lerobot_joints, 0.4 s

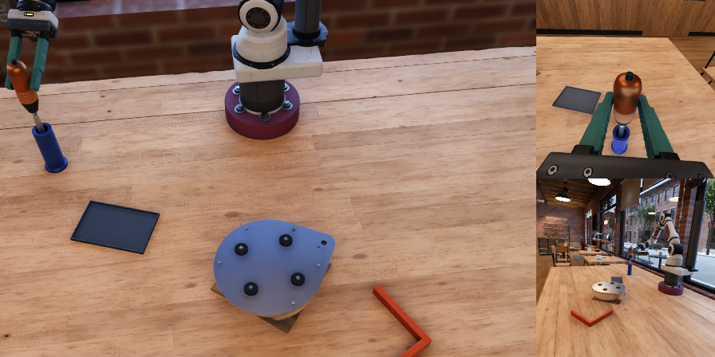R joints 105 36 98 42 86 24, 103 -455 229, 86 -18 -47, -21 -98 0, 35. Camera 985 -111 954, -64 8 -77, 12 99 0
{"j1.pos": 104.6, "j2.pos": 36.0, "j3.pos": 97.5, "j4.pos": 41.8, "j5.pos": 86.3, "j6.pos": 24.0, "grip.pos": 44}

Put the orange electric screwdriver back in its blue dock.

{"j1.pos": 104.7, "j2.pos": 42.0, "j3.pos": 99.0, "j4.pos": 45.5, "j5.pos": 82.7, "j6.pos": 18.2, "grip.pos": 32}
